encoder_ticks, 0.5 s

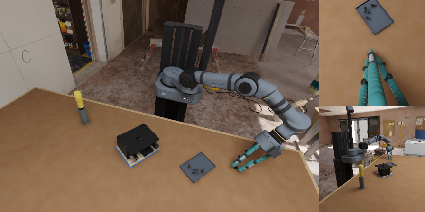R joints -46 -18 65 53 -60 102 71, 470 413 28, 29 -50 -82, -54 -79 29, 30. Torso joints 640. Base. Camera 998 124 704, -76 -16 -63, -26 96 8
1520,1848,2784,2656,1364,3205,2857,30,640,0,0,2048

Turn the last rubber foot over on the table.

1521,1847,2795,2653,1367,3195,2865,30,640,0,0,2048
